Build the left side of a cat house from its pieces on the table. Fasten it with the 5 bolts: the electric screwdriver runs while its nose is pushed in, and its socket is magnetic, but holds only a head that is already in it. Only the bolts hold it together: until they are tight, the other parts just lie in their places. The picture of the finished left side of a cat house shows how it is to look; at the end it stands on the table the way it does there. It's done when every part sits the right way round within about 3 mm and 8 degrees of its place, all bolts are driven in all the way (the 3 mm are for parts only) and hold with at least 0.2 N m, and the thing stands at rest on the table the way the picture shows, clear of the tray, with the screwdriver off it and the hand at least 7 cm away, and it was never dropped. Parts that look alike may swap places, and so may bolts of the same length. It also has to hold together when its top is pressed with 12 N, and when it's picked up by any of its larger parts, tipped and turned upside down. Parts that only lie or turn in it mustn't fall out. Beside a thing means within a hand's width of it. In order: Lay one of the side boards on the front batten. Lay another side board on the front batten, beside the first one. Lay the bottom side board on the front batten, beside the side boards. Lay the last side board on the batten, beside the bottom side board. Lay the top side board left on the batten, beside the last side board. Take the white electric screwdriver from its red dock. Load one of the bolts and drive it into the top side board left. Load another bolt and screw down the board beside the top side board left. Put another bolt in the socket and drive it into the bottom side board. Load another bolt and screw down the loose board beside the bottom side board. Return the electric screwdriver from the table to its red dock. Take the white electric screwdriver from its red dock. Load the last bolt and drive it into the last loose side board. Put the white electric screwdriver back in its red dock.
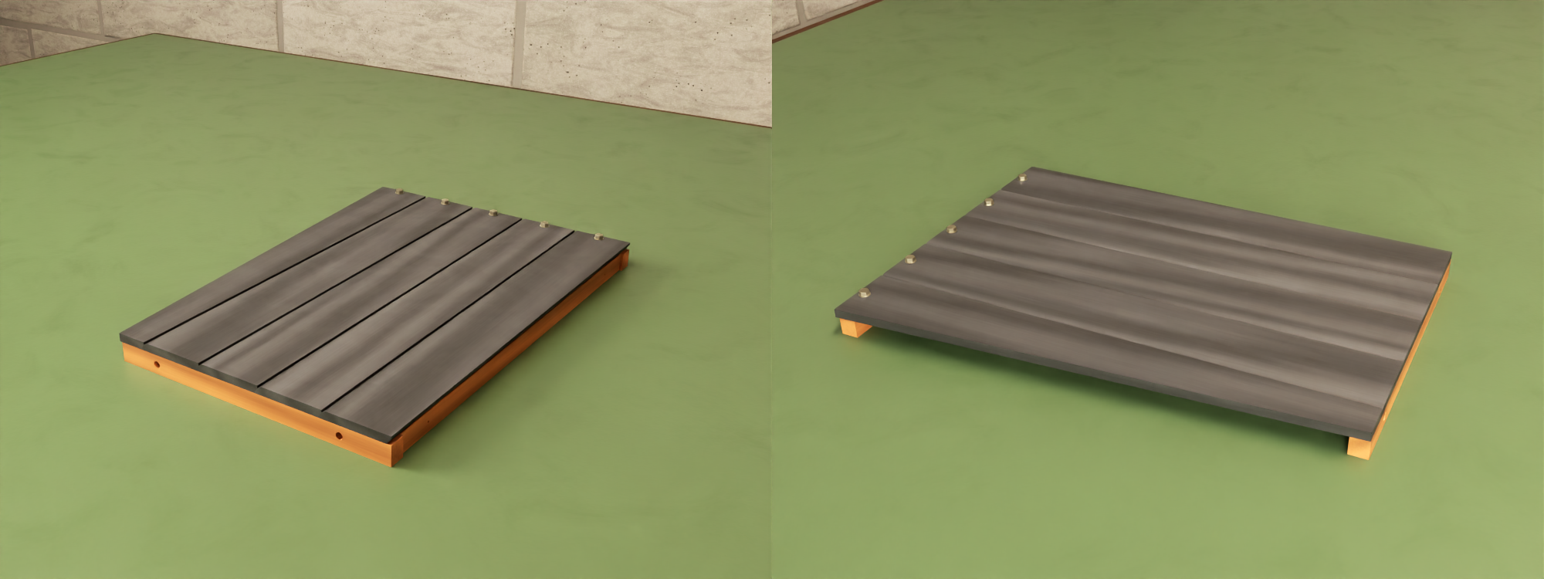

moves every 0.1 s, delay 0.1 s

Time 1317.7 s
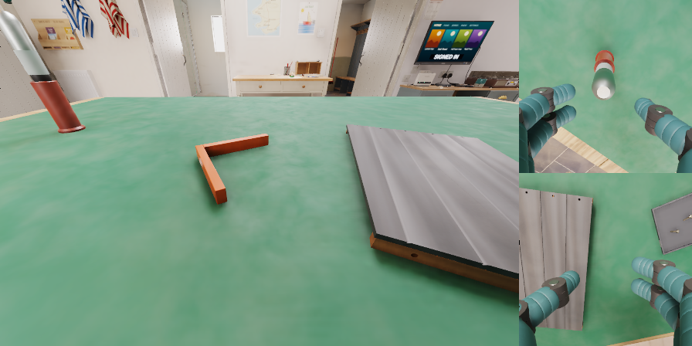C533 R599494305500600500597500477049t500467646i512532647m488532647e635440239 L389474351500600500564500424055t500537646i512464646m488464647e382438281

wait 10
L500502500
L500509501
L500518501
L499526501
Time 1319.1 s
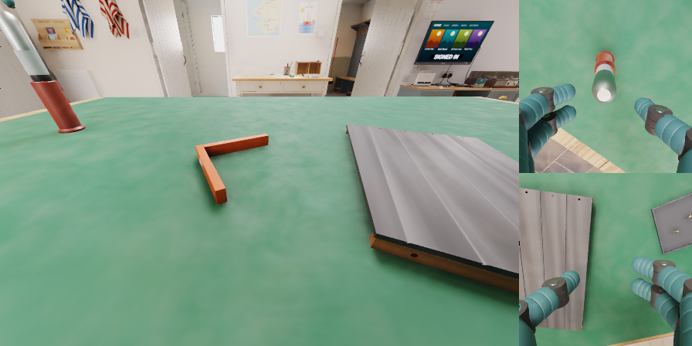C533 R599494305500600500597500477049t500467646i512532647m488532647e634440239 L389478352499600500564500424055t500537646i512464646m488464647e381439280

L500530502
L501532502
L501533501
L499532500
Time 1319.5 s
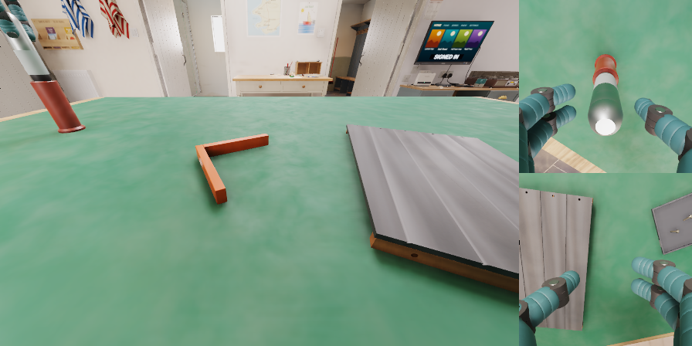C533 R599494305500600500597500477049t500467646i512532647m488532647e635440239 L389491352499600500564500424055t500537646i512464646m488464647e379444279

L499529499
L500523499
L500516500
L500507501
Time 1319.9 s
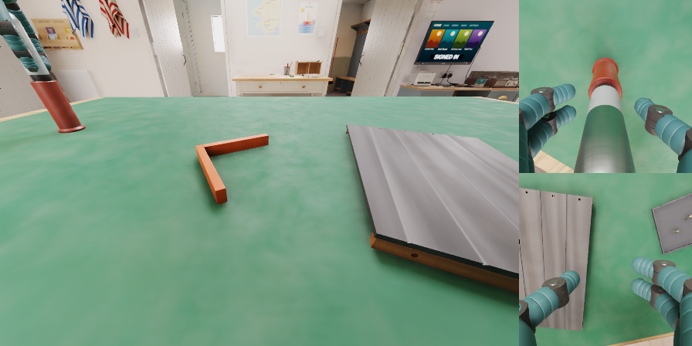C533 R599494305500600500597500477049t500467646i512532647m488532647e635440239 L389501352499600500564500424055t500537646i512464646m488464647e377448279

hold
L500500500
hold
L500500500
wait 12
L500502499
L500504499
